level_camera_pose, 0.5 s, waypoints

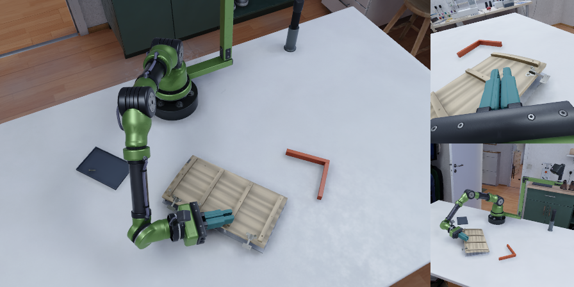R 28 894 416, 94 19 28, 29 1 -96, 6. Camera 967, 0 81 59, 100 0 0
R507724354594519528529501404006

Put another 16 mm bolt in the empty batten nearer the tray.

R507725354594519528529501404000
